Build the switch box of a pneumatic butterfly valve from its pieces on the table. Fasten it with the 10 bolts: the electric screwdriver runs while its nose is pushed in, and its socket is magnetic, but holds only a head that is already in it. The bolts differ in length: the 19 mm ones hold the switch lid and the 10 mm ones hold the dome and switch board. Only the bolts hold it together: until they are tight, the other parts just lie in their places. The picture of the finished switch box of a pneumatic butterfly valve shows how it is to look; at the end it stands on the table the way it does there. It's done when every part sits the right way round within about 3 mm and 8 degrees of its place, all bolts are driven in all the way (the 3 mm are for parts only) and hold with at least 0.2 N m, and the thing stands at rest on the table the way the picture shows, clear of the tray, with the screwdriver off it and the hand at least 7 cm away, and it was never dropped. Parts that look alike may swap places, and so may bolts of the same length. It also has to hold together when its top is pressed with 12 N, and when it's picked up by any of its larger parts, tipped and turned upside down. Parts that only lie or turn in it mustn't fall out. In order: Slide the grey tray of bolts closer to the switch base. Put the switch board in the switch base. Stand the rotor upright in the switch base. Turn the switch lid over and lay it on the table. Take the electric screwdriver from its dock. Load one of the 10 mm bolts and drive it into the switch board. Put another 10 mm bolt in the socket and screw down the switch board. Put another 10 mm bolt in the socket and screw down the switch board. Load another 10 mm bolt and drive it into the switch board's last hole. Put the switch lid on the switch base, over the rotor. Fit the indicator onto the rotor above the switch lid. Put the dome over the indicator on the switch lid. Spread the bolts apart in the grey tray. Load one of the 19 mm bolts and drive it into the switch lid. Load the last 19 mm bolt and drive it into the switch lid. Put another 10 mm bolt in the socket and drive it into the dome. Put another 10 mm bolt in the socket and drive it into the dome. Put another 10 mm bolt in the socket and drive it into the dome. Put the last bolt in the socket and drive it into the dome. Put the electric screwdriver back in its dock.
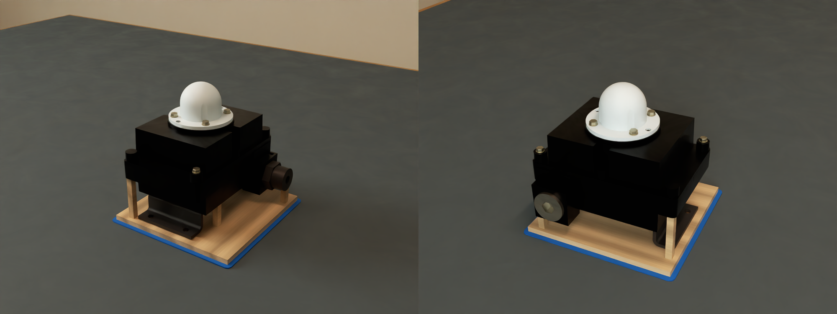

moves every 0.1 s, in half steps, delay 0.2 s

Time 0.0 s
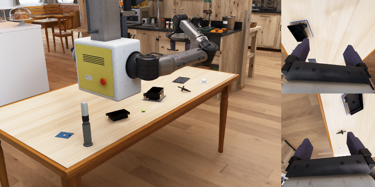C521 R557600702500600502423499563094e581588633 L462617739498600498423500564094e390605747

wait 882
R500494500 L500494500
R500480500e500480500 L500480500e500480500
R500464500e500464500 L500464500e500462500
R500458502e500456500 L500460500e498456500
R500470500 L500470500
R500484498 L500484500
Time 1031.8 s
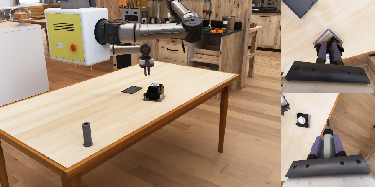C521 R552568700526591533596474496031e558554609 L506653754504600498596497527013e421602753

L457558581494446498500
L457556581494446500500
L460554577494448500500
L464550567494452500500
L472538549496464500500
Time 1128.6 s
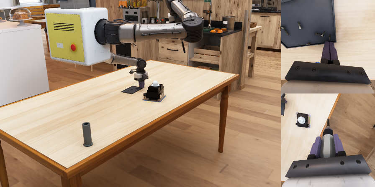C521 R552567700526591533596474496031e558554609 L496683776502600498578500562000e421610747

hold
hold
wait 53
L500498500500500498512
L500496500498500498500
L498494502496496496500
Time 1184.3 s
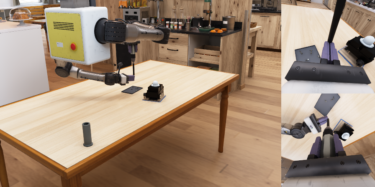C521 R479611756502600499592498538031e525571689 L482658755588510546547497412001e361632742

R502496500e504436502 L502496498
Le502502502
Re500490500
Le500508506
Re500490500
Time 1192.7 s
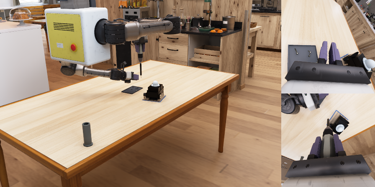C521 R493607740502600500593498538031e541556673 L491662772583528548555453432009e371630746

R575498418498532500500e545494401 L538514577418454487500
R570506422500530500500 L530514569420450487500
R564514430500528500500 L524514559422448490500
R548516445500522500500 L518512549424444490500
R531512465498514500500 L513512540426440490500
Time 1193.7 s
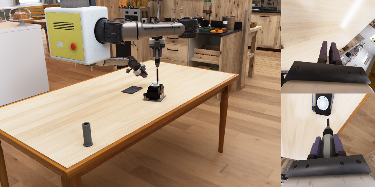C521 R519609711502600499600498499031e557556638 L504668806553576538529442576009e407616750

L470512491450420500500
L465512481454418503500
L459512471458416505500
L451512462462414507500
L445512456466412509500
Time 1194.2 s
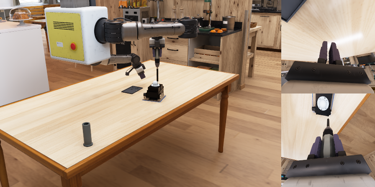C521 R519609711502600499600498499031e557557638 L496672805531591527466484593009e413615747

L442512450472414509500e475536479
L444508446476418511500
L453506457482436509500
L469504471488456506500
L484502488494478504500
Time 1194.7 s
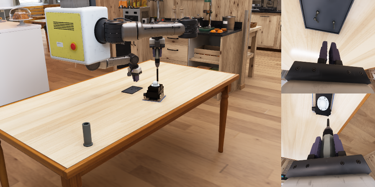C521 R519609711501600499600499499031e557557638 L479675791506599513408501540009e408624740

L494502498498492502500
hold
hold
hold
hold
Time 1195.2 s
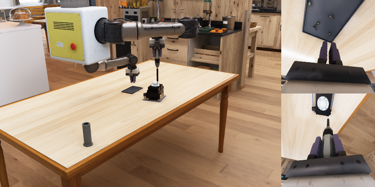C521 R519609711502600499600498499031e557557638 L476676789503600509404500526009e407625739

hold
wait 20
R500500500
R502510500
R500522500
R500538500
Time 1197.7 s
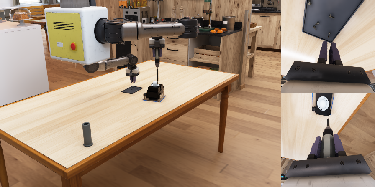C521 R519610711502600499600498499031e557557638 L476676789503600509404500527009e407625739

R498546500
R498542500
R498526500e500506502
R500510500
hold
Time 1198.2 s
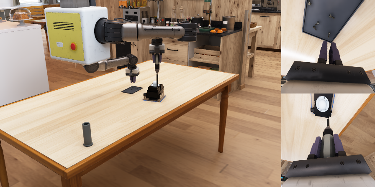C521 R518620711501600499600498499031e556561638 L476676789503600509404500527009e407625739

hold
hold
hold
hold
hold
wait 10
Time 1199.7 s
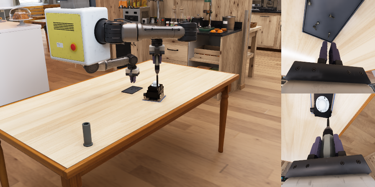C521 R519620711502600499600498499031e556561639 L476676789503600509404500527009e407626740

hold
hold
hold
hold
hold
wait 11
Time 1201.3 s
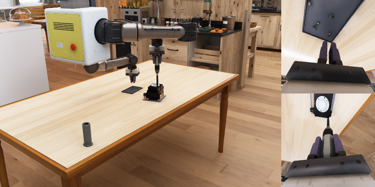C521 R519620711502600499600498499031e556561639 L476676789503600509404500527009e407626740

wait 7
R500500500 L502504500
R500502502 L502514502
R502504502 L502528504
R502502502 L502540506
R500502500 L502538504
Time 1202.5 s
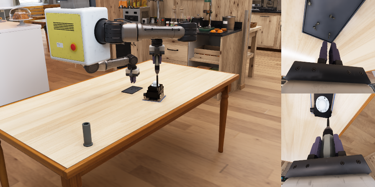C521 R519621711502600499600498499031e556561639 L476677789503600509404500527009e407626739

L502526502
L502516500
L500510500
L500508500
L500506502
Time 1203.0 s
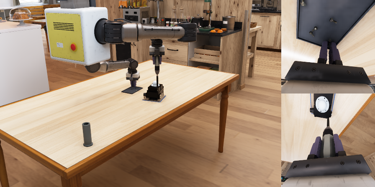C521 R519622712502600499600498499031e556562639 L477685790503600509404500527009e410625739

R502500500 L500506502500500500491
hold
hold
hold
hold
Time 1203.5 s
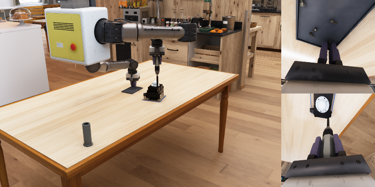C521 R519622711502600499600498499031e556562639 L477685790503599509404501527003e410625739

L494506502
hold
hold
hold
hold
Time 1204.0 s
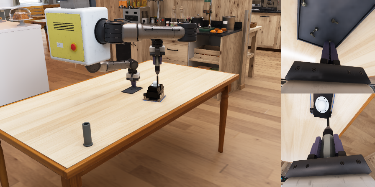C521 R519622712502600499600498499031e556562639 L477685790504599509404501527001e410625739

hold
R498498500
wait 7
R500500500
R500502500
hold
R498502500
R498502500
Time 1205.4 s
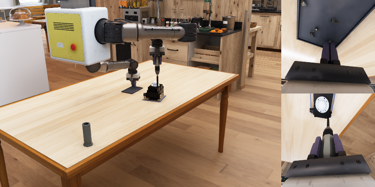C521 R519622712502600499600498499031e556562639 L477685790503599509404501527001e410625739

hold
R500500500
hold
hold
hold
hold
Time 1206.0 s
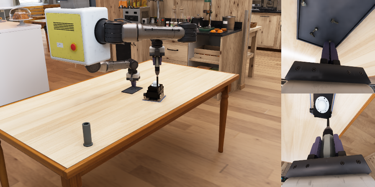C521 R519623712502600499600498499031e556563639 L477685790503599509404501527001e410625739

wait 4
R498502500
R498506500
R498510500
R500512500
R500512498
R500512498
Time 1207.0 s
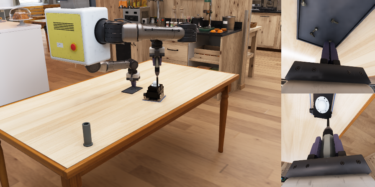C521 R519624712502600499600498499031e556563639 L477685790503599509404501527001e410625739

R498512498
R498512498
hold
R498508498500500500500
R498510498
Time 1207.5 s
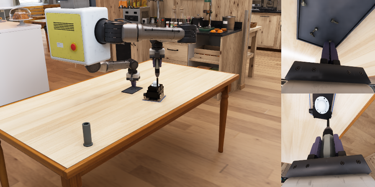C521 R519626711502600499600498499031e556564639 L477685790503599509404501527001e410625739

hold
R498508498
hold
R498510498
hold
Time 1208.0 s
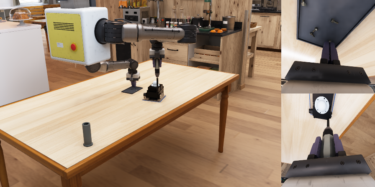C521 R519626711502600499600498499031e556564639 L477685790503599509404501527001e410625739

hold
hold
hold
R498510498
hold
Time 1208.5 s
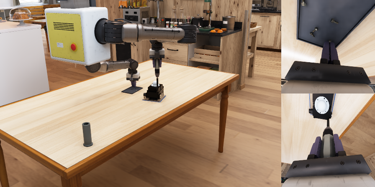C521 R519626711502600499600498499031e556565639 L477685790503599509404501527001e410625739

hold
hold
hold
hold
hold
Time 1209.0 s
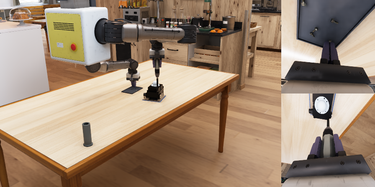C521 R519627711502600499600498499031e556565639 L477685790503599509404501527001e410625739

hold
hold
R498510498
hold
hold
